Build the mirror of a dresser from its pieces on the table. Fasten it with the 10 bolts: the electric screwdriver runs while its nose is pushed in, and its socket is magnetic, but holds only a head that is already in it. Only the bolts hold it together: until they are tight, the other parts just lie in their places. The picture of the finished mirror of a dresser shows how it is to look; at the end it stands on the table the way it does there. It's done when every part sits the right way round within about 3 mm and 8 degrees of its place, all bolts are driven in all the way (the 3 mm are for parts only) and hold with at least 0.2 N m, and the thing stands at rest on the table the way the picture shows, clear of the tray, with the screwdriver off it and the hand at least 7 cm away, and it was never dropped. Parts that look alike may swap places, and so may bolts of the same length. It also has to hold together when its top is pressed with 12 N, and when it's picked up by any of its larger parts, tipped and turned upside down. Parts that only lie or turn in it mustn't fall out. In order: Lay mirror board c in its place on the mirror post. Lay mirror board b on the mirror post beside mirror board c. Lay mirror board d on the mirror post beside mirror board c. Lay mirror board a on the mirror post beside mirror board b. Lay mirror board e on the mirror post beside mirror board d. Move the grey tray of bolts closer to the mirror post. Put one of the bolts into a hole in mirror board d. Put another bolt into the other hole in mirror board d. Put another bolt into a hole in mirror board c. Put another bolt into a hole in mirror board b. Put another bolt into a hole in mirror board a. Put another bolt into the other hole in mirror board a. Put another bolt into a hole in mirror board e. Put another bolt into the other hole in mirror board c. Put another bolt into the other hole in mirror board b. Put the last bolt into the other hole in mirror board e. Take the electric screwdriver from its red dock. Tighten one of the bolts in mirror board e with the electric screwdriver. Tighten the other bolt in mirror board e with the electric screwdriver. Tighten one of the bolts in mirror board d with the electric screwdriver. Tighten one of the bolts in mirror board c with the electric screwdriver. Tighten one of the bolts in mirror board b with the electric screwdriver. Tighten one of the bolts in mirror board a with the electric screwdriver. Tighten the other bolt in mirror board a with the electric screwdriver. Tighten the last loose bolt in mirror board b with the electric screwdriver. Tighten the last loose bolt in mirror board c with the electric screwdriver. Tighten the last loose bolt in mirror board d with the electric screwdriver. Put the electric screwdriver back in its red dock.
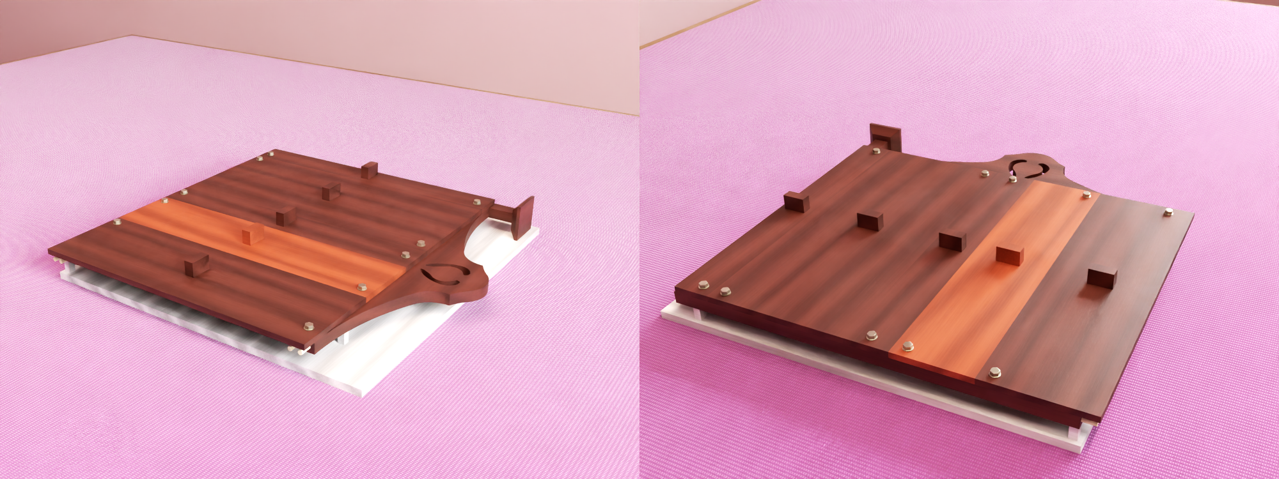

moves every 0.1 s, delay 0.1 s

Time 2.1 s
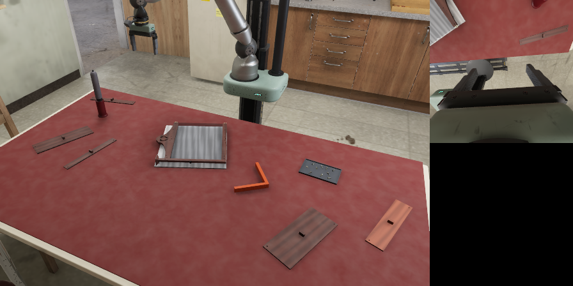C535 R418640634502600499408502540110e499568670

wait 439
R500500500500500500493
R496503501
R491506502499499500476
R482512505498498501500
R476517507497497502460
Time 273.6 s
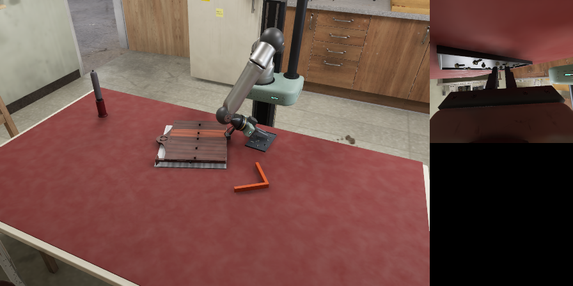C535 R557710561581557517478502598015e558610589

hold
hold
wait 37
R500498501500500501500
R500495500499500503500
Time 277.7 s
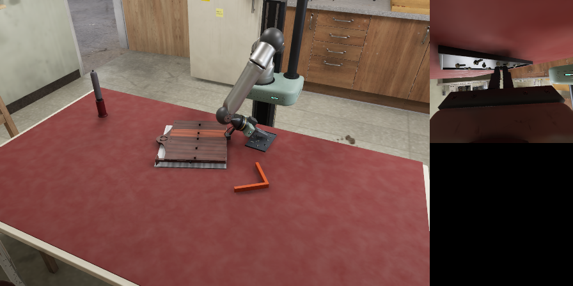C535 R557711561581557517478502598006e558611589

R498490500498501507500
R494487499498502510500
R489485498497502513500
R485486497497503515500
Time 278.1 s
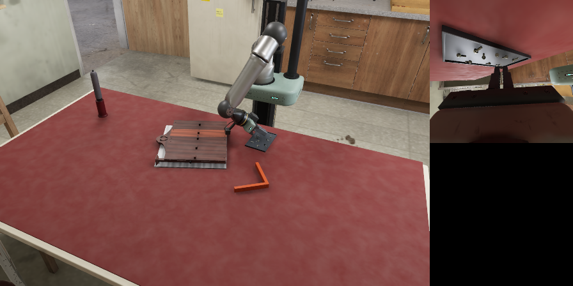C535 R556707561575565514479502598006e561604593

R481486496497504517500
R478488495497504517500
R477490496497504518500e518486513
R477492496497504518500
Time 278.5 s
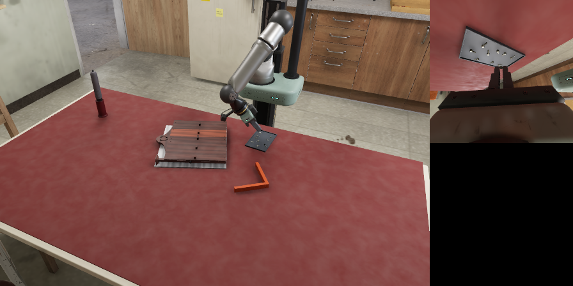C535 R548701559557582507484502599006e567595599

R478494496497504518500
R478495495498505518500
R479495496498505518500
R478496496498504518500
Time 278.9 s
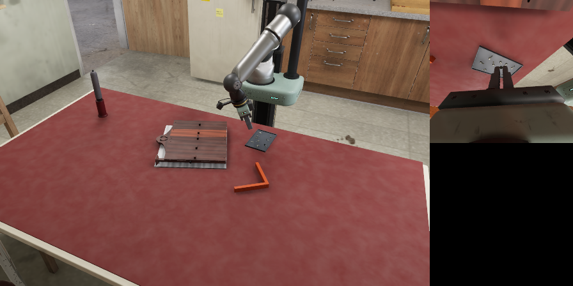C535 R537698557533594501490502600006e575590604

R477497496499504518500e522504503
R477498495500505518500
R477498495500505518500
R476499495499505518500
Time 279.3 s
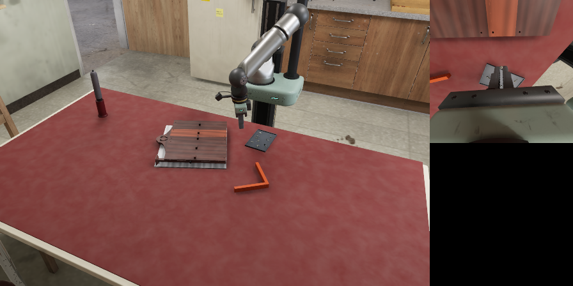C535 R527696555506600498497502600006e584591606

R477502495500505518500
R478504495500504517500
R481506495500503515500
R485508496501503512500
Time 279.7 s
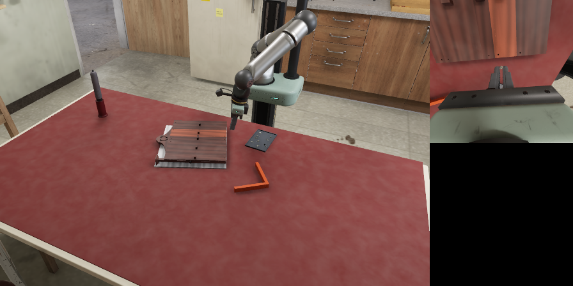C535 R516697553479598499503502600006e593598603

R490511498501503509500
R494513499500501505500e508517493
R498510500500500502500
R500507500
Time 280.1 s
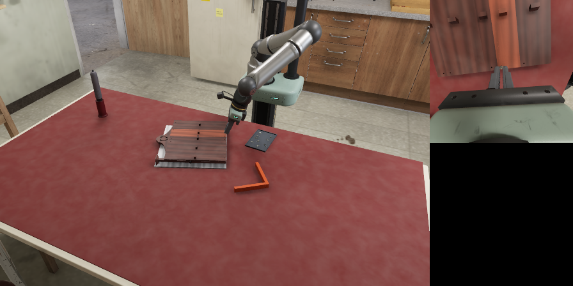C535 R511701552466594501507502600006e598607600

hold
R500501500
hold
hold
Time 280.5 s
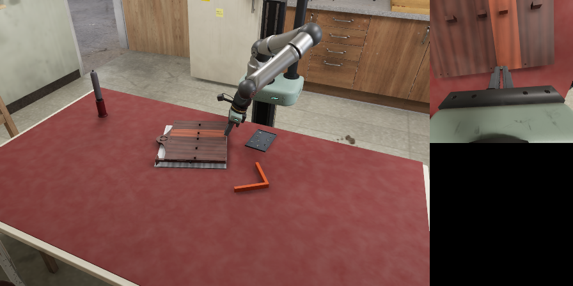C535 R511703552465594501507502600006e599608599

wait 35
R500501500
R500502500499500500500
R500503500
hold
R499502500
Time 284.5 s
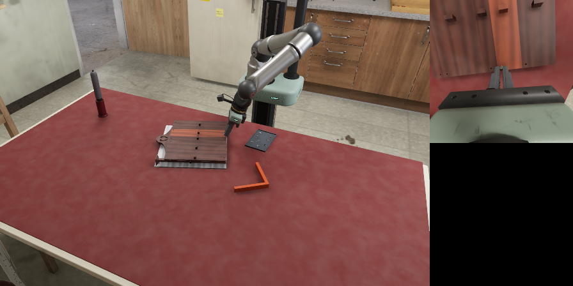C535 R511704552465594500507502600006e598608599

R499502500
hold
hold
hold
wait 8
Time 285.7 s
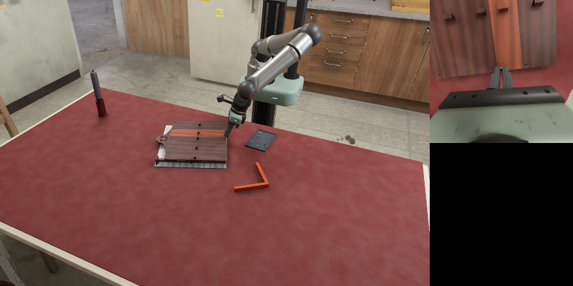C535 R511705552465594500507502600006e598608599

hold
hold
hold
hold
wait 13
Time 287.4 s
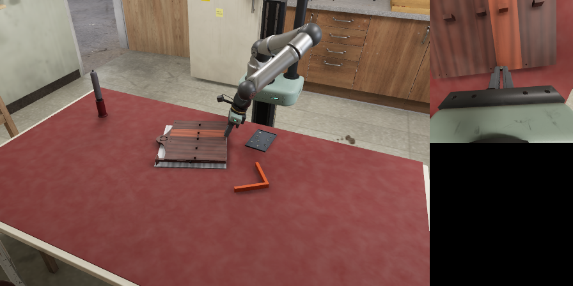C535 R511705552465594500507502600006e598608599

hold
hold
hold
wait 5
R500500500500500500514
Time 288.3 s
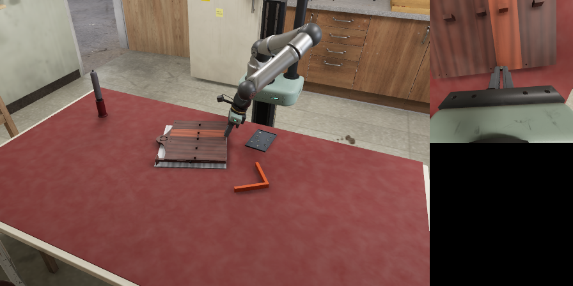C535 R511705552465594500507502600006e598608599

R500500500500500500505
hold
hold
R500499500
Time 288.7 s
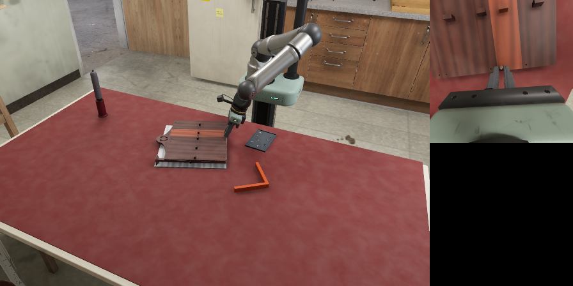C535 R511704552465594500507502600011e598608599

R500496500
R502493500500501499500
R505490500500502497500
R508489500500503494500
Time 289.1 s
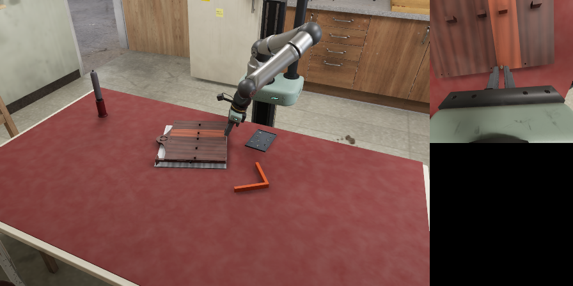C535 R511702552466594500508502600011e598607599

R512489500499505490500
R516491500498506487504
R519494500498507485500
R520497500497508484497
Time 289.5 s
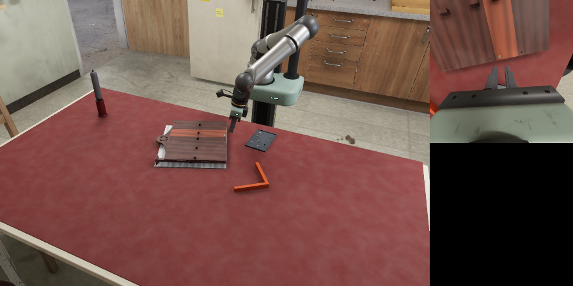C535 R517698552482598500516503599015e594601601

R520498500496509484500
R521499501496508484500
R521500501496508484500e486490503
R520501501495508484500
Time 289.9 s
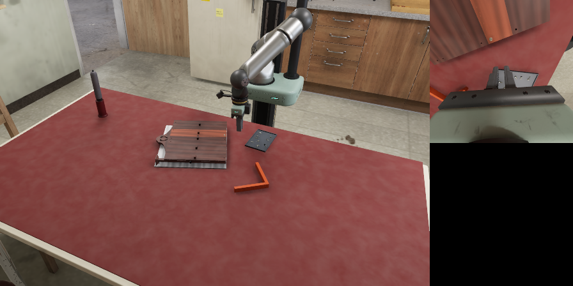C535 R526697552506600495529503596012e587595603

R521503501494508484500
R520502501494509485504
R520502500494509485500
R520502500493508485500
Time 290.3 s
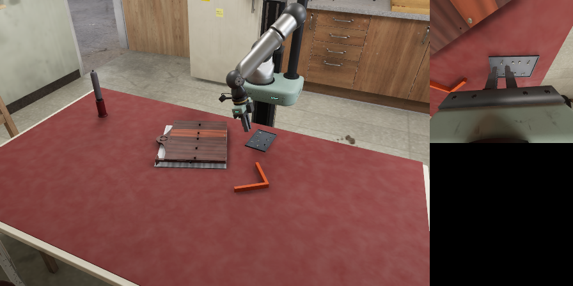C535 R535698553528595484543503590016e581590605

R519502500492508485500
R519503501492508486500e489496501
R519504501492508486500
R520505501491508486503
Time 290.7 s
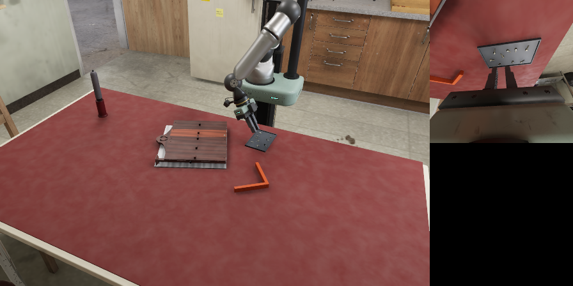C535 R544699553545584468555503584016e575587606

R519506501490509487500
R519508501490508487495
R518510502491507488500e492511488
R515511502492507490500
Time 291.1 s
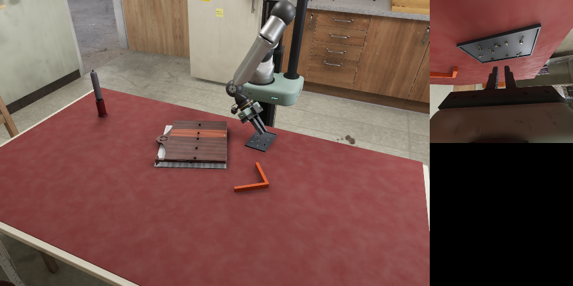C535 R553702553555567450565503576013e569588605

R513512502493506492500
R508511501495503495500
R504508500498501498500
R501505501
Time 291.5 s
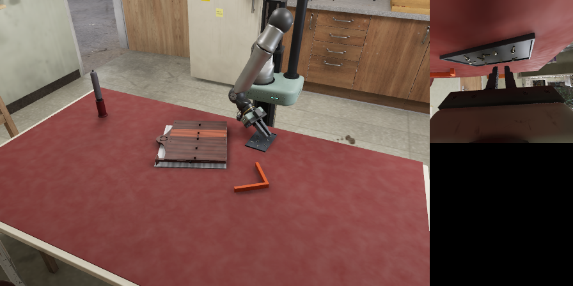C535 R557707553557557441571503570013e567594600

hold
R500501500
hold
hold
hold
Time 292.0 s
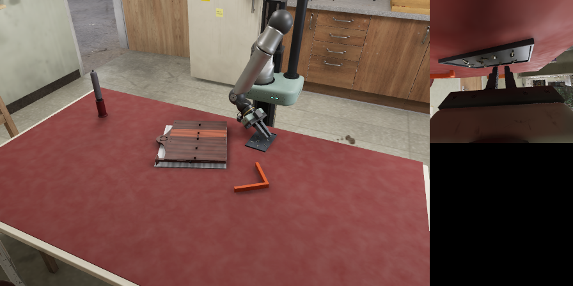C535 R557708554557557441571502570013e566595599

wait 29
R500501500
R500502500499501500500
R499504499
R500505499500501500500
R500504499
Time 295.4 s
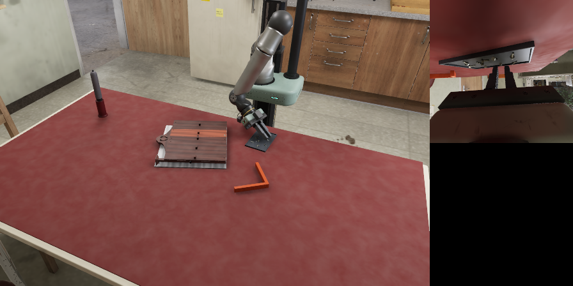C535 R557709553556556439572503570013e566596598

R501503500
hold
hold
hold
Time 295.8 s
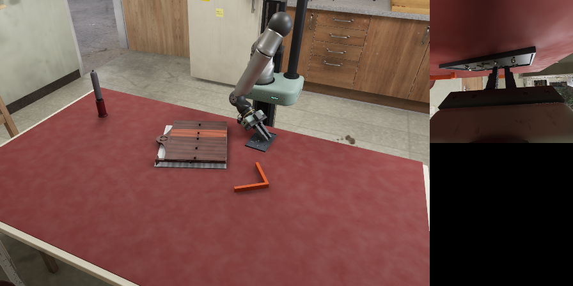C535 R557710553556556439572503569013e566597597

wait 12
R500500500500500500487
hold
hold
hold
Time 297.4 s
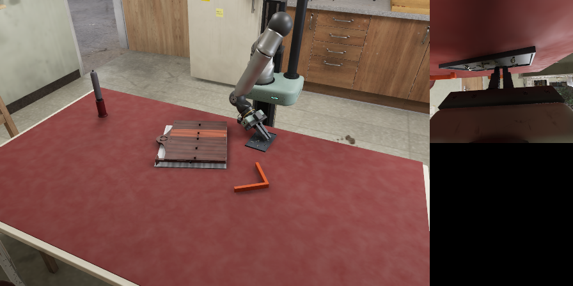C535 R557710553556556439572503569006e566597597

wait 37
R500497500501500501500
R498494500503500502500
R493490500505500504500
R486486500507500507500
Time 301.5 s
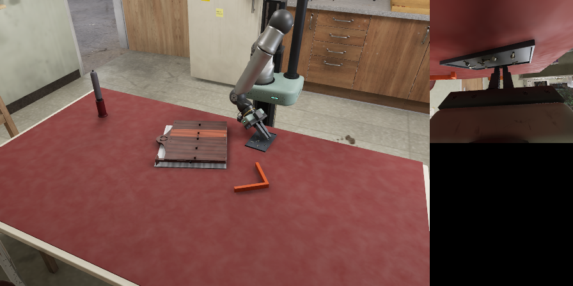C535 R557709553555560441572502569006e567595599

R477482502509500509500e507480519
R469481503510500510500
R462481503510499510500
R457482503511499511500e499490510
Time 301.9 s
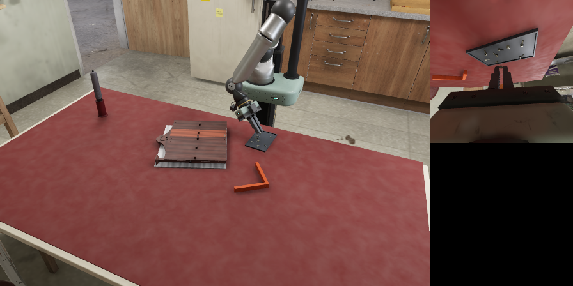C535 R545701554546574451571502570006e569586607

R454485503511500511500
R454487502511500511500e501502498
R453491503511500512500
R454495504512499512500
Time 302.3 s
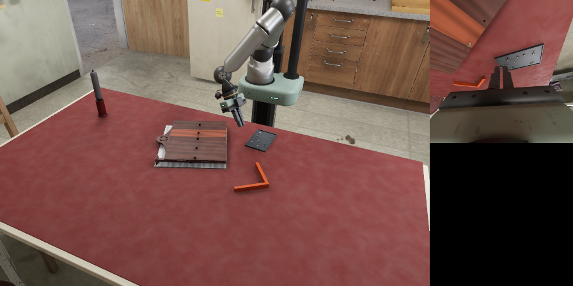C535 R524694556533588465571502571006e568584609

R453496505512499512500
R453497506511500512500e498518484
R452497506511500512500
R450498504511500512500
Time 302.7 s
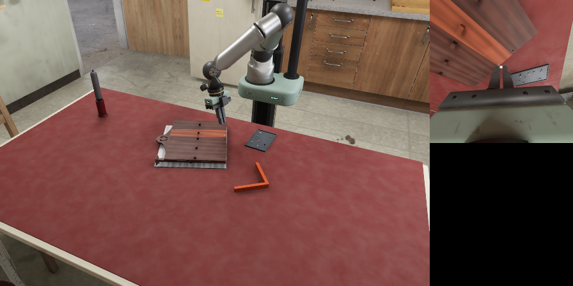C535 R503692559516597482570502572006e567590603

R450498504511499512500
R452499504511499512500e489526481
R453502503511500512500
R453505504511500512500
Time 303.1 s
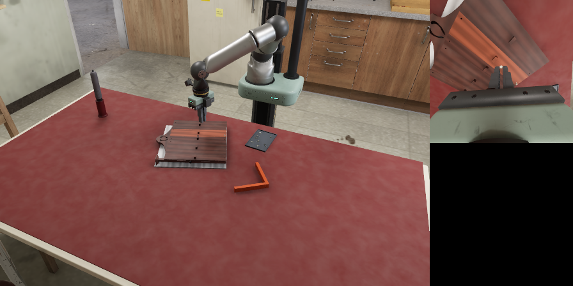C535 R484692561501600497569501573006e562600595

R452508505511500512500
R454511505511499511500
R460514504509499510500e484534486
R468515503507500509500
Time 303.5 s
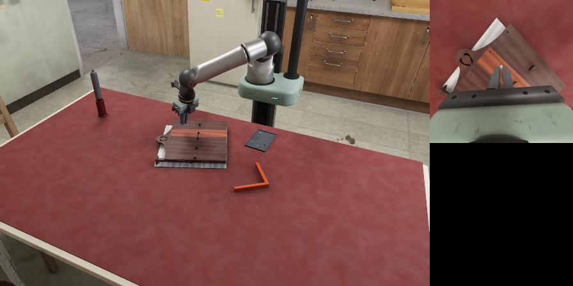C535 R460696563482597517568500573006e554614588

R478515501505500506500
R487514501503499503500
R494510501
R499506500500500501500
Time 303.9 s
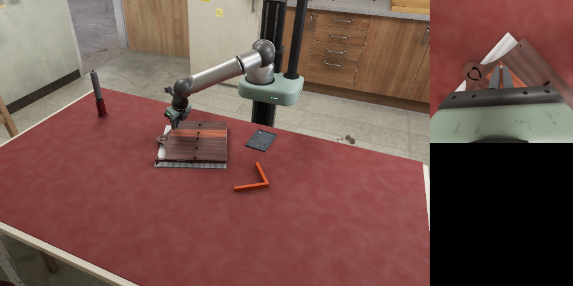C535 R452702564475594523568500574006e549625585

R500504500
hold
hold
hold
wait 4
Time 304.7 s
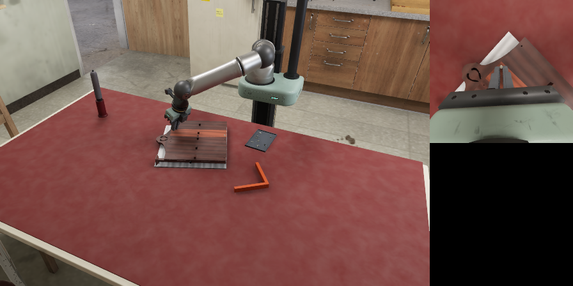C535 R452703564474594523568500573006e549626584

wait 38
R500501500
R500502500499500500500
R500503500
R500503500
hold
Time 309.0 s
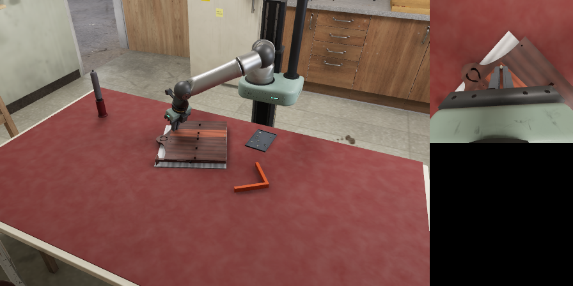C535 R452704564474594522568501573006e549626584

hold
hold
hold
hold
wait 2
